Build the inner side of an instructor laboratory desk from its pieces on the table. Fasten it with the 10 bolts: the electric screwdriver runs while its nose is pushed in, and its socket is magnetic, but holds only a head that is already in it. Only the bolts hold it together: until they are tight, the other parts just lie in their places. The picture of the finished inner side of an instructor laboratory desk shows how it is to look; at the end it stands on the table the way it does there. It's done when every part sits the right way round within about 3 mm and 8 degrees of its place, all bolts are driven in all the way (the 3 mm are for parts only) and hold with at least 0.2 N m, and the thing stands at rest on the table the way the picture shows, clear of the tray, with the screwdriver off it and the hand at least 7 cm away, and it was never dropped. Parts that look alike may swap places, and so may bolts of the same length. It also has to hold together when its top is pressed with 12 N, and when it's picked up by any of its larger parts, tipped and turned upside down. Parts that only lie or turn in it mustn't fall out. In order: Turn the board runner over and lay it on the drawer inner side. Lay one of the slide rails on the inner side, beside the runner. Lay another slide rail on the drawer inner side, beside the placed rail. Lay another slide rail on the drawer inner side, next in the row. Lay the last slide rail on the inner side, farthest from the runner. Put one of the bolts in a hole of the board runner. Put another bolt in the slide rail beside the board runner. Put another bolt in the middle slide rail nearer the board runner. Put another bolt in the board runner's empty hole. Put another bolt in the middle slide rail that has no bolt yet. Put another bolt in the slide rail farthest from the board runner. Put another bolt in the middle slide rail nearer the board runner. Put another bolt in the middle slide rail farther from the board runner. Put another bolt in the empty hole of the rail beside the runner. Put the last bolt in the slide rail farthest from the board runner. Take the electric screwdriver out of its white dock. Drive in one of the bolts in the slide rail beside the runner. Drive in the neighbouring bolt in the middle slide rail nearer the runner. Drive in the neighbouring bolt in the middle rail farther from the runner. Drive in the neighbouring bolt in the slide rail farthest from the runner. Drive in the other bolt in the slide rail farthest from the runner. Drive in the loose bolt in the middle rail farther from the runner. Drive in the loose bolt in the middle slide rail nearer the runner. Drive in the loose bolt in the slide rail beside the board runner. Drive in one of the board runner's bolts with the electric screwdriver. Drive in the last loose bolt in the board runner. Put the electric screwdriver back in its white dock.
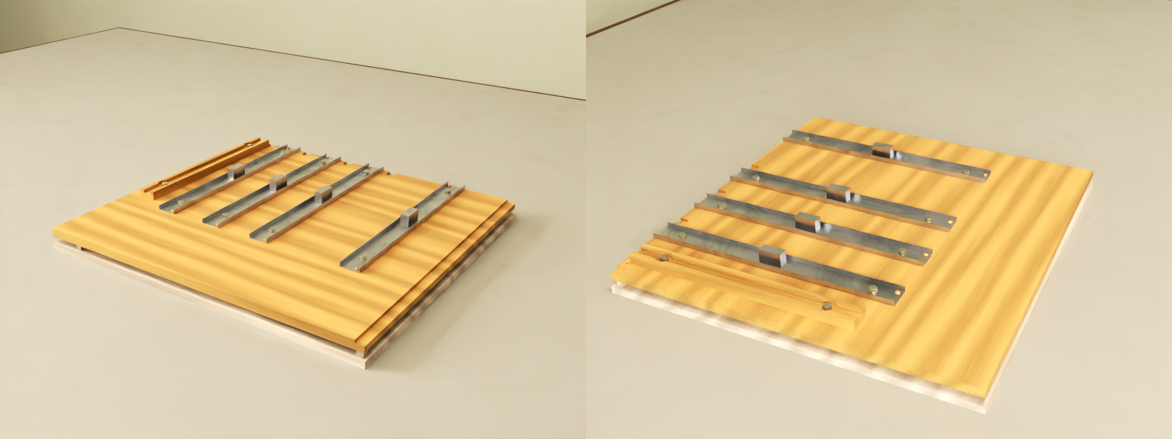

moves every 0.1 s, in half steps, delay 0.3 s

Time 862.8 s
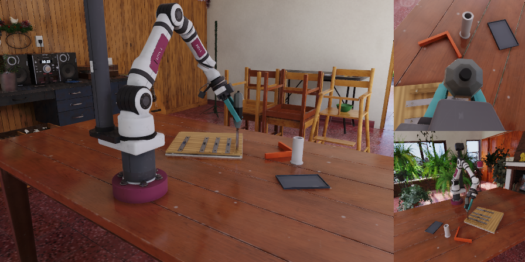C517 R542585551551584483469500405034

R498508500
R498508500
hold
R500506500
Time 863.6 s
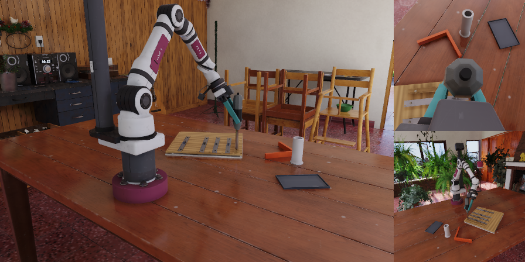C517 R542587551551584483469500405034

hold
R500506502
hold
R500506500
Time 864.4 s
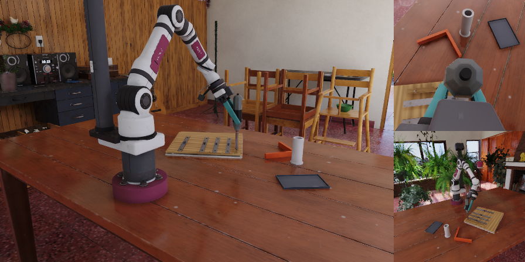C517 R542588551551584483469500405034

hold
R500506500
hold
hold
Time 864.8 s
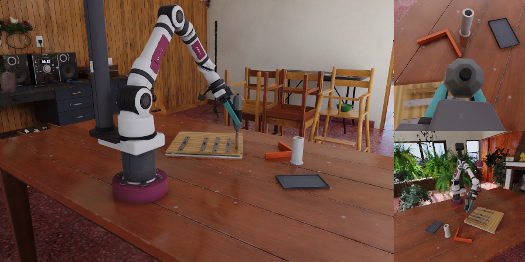C517 R542588551551584483469499405034

hold
R500506500
hold
R500508500
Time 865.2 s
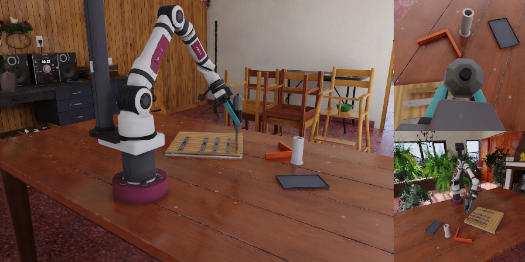C517 R542588551551584483469500405034

hold
hold
hold
hold
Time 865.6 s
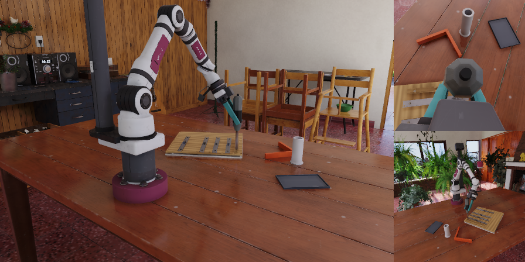C517 R542588551551584483469500405034

R498506500
hold
hold
R498508500
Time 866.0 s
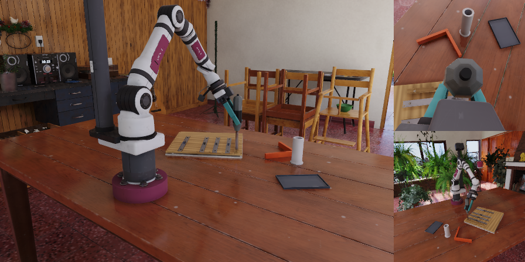C517 R542588551551584483469500405034

hold
hold
hold
hold
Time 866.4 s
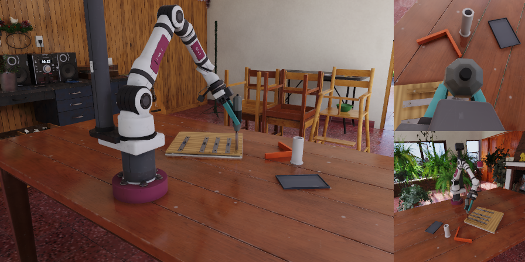C517 R541588551552584483469500405034

hold
hold
hold
hold
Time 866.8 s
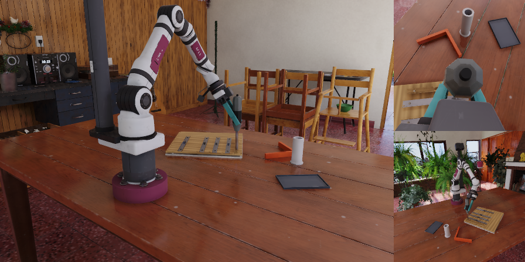C517 R541588551552584483469500405034

hold
hold
hold
hold
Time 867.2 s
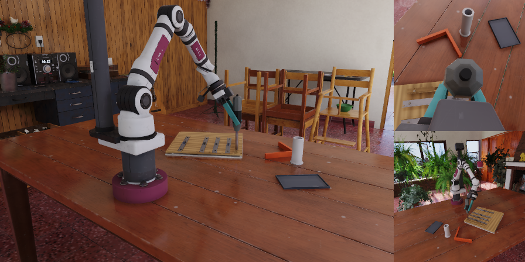C517 R541589551552584483469500405034

hold
R500502500
R500490498
R500484498
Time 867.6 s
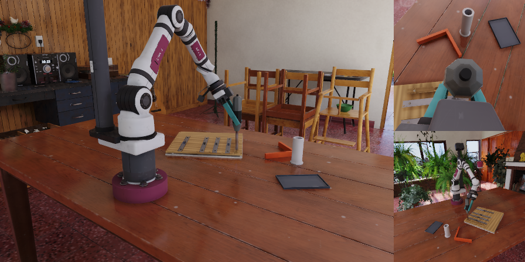C517 R541588551552584483469500405034

R500488498
R500492500
hold
hold
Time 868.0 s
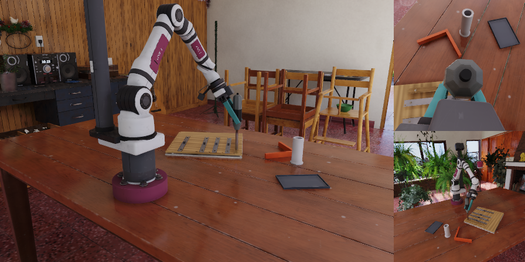C517 R541587551551585484469500405034

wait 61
R501494504
R501486510
R503482526
R507486556
R512492579
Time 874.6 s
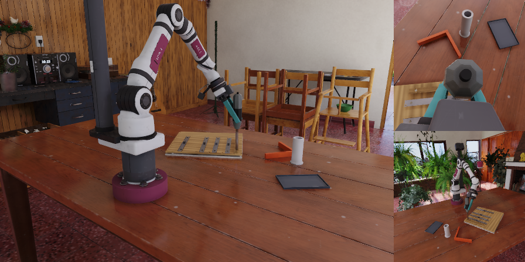C517 R541586551551584483469500405034

R515494591
R518496593
R514498583
R511498569
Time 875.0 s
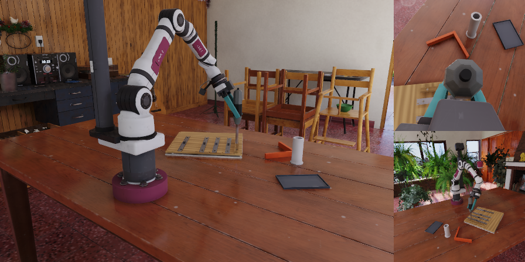C517 R543583562550585482468499405034

R509498553
R506498535
R502498518
hold
